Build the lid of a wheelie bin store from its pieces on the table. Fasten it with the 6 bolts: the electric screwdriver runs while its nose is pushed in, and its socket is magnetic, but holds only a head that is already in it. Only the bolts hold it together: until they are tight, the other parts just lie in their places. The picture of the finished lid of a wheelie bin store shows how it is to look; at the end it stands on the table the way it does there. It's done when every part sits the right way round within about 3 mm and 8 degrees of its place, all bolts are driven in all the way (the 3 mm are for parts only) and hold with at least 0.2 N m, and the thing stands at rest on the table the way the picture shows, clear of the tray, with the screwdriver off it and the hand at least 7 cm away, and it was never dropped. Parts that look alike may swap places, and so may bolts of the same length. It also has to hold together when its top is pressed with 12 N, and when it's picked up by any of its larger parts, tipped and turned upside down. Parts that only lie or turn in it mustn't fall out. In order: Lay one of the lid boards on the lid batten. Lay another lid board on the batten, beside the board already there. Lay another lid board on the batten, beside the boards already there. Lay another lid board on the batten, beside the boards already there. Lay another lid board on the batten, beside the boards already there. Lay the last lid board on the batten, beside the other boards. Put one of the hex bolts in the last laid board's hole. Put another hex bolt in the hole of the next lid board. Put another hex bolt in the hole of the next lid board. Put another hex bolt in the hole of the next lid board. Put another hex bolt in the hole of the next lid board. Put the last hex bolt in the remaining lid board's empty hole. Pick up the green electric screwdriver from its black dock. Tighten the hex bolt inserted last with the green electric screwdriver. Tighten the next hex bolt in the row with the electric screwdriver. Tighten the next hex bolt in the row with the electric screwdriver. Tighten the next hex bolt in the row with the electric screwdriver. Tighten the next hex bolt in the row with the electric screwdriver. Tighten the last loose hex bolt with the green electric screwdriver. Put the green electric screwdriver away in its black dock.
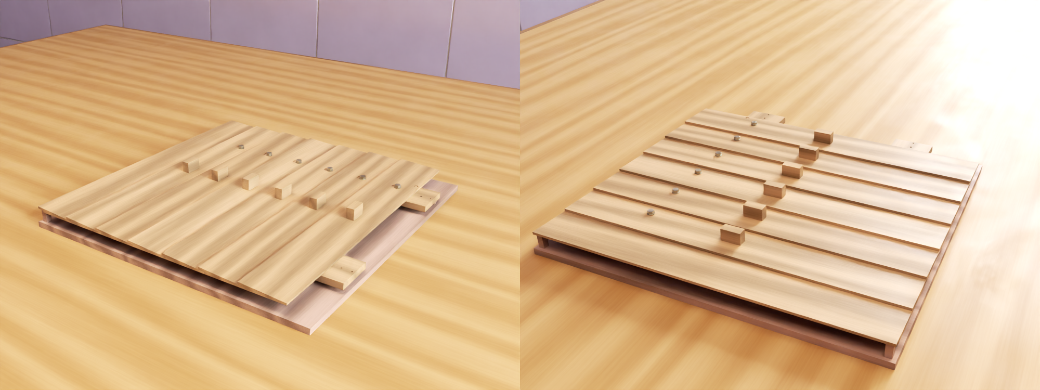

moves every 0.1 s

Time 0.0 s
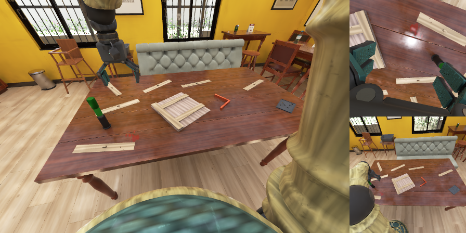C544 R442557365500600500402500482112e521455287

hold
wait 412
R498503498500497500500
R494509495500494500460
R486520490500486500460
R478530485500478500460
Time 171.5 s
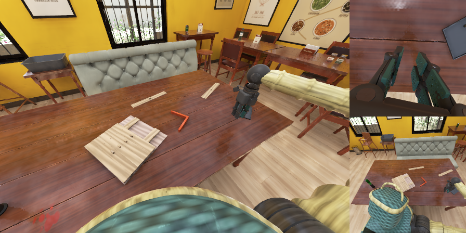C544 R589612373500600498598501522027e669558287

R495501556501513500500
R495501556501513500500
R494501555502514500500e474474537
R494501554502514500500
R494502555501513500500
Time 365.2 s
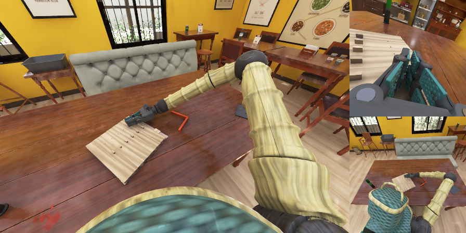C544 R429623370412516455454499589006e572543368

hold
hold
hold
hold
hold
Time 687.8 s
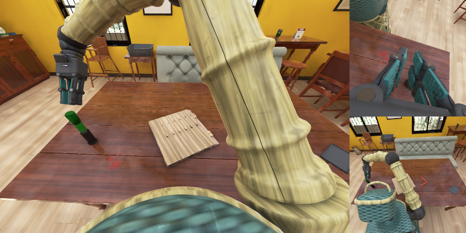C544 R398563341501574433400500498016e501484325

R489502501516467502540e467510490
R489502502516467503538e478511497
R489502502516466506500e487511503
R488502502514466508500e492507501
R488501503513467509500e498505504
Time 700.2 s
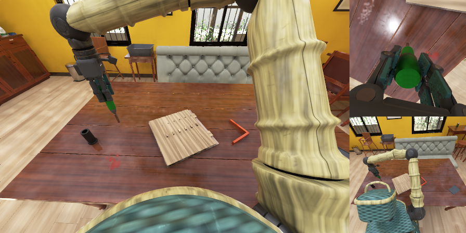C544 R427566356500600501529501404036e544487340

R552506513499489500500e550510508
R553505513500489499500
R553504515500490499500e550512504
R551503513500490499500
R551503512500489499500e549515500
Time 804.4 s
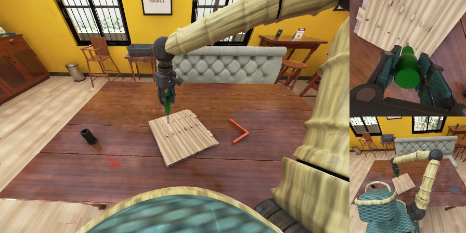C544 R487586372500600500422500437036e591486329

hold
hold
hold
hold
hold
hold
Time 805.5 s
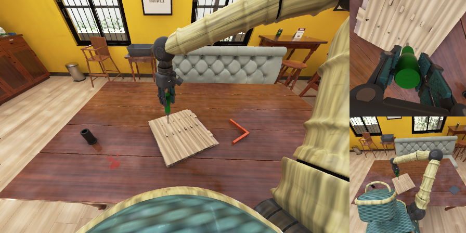C544 R487586372500600500422500437036e591486329

hold
hold
hold
hold
hold
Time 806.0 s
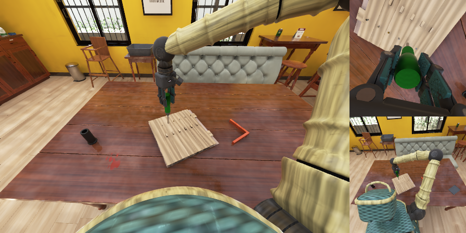C544 R487586372500600500422500437036e591486329

hold
hold
hold
R500502500
R500503499
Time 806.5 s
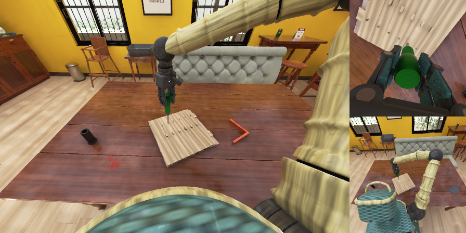C544 R487587372500600500422500437036e591486329

R500504499
R500505500
R500505500
R500505500
hold
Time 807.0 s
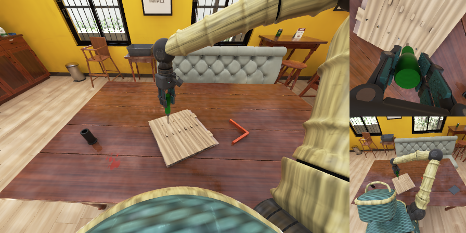C544 R487587372500600501422500437036e591486329

hold
R500505500
hold
hold
hold
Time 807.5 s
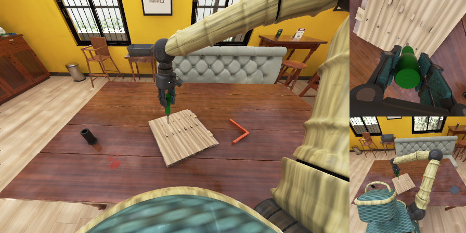C544 R487588372500600501422500437036e591486329

R499505500
hold
hold
R500505500
hold
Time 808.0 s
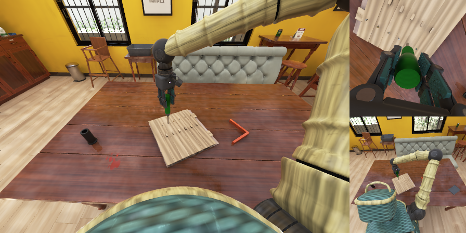C544 R487588372500600501422500437036e590486330

hold
R500505500
hold
R500505501
hold
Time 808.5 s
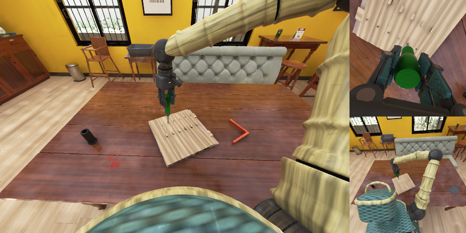C544 R487588372500600500422500437036e590486330

R500505500
hold
hold
hold
hold
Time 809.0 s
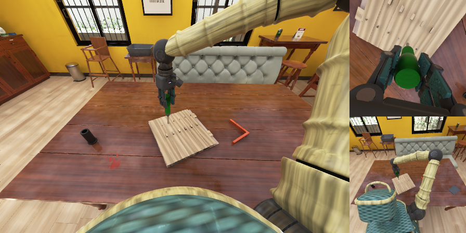C544 R487588372500600500422500437036e590486330

hold
hold
hold
R500504500
hold
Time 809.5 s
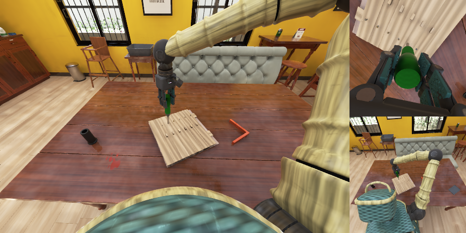C544 R487588372500600500422500437036e590486330

R500504500
hold
R499505500
hold
hold
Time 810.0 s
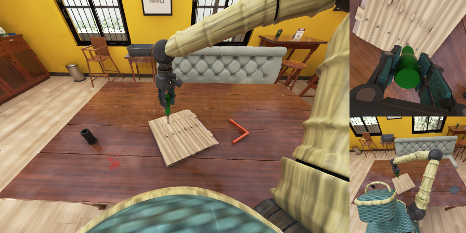C544 R487588372500600500422500437036e590486330

hold
hold
hold
hold
hold
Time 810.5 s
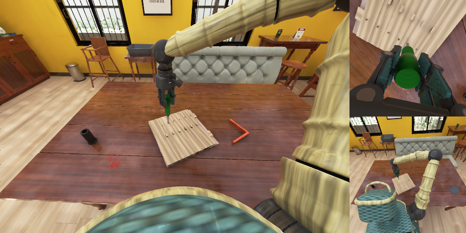C544 R487588372500600500422500437036e590486330

hold
hold
hold
hold
hold
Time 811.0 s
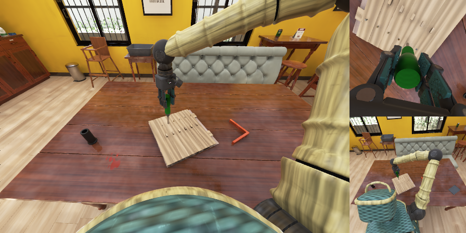C544 R487588372500600500422500437036e590486330

hold
hold
hold
hold
hold
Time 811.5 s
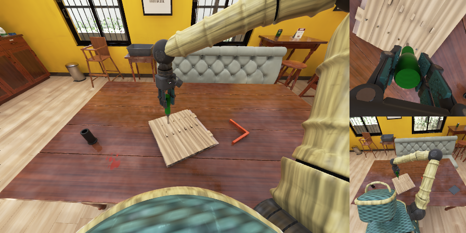C544 R487588372500600500422500437036e590486330

hold
hold
hold
hold
hold
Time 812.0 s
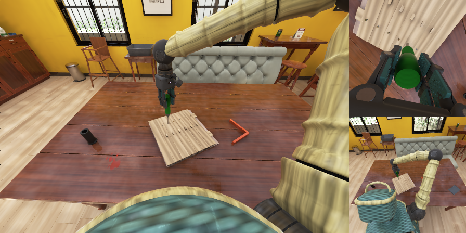C544 R487588372500600500422500437036e590486330

hold
hold
hold
hold
hold
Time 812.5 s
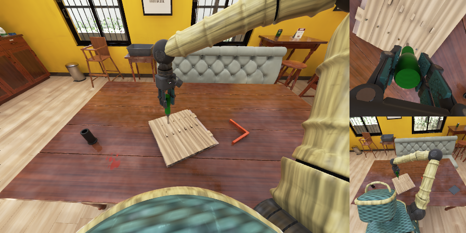C544 R487588372500600500422500437036e590486330

hold
hold
hold
hold
hold
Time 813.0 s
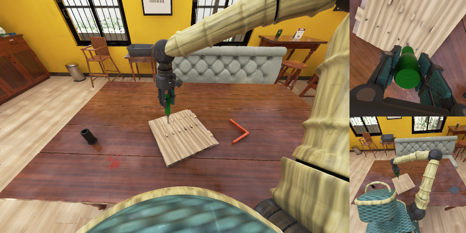C544 R487588372500600500422500437036e590486330

hold
hold
hold
hold
hold
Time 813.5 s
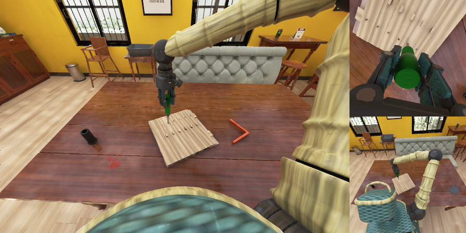C544 R487588372500600500422500437036e590486330

hold
hold
hold
hold
hold
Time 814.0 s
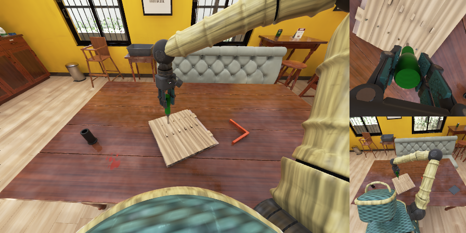C544 R487588372500600500422500437036e590486330

hold
hold
hold
hold
hold
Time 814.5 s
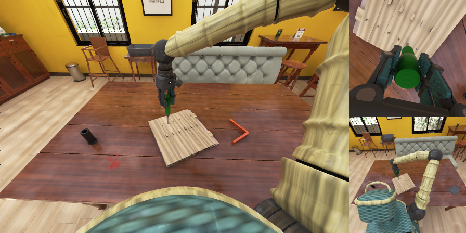C544 R487588372500600500422500437036e590486330

hold
hold
hold
hold
hold
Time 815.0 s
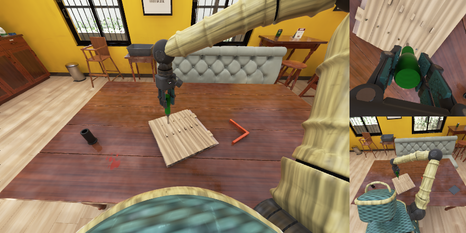C544 R487588372500600500422500437036e590486330

hold
hold
hold
hold
R500496500e504502501
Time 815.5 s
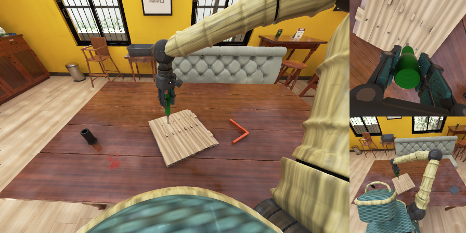C544 R487588372500600500422500437036e590486330

R500481501
R500477502500500499500
R497484503500500496500
R493496508498500491500
R490502515497500486500e456495513
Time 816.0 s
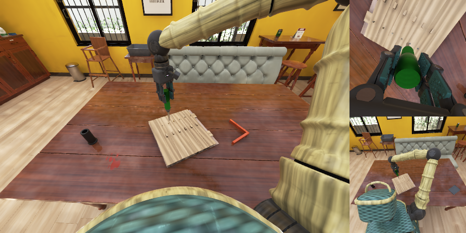C544 R485582375509600498423506437036e586484329

R490502516498500485500
R492501510499500489500
R496500504500500494500
R499499502500500497500
R500499501
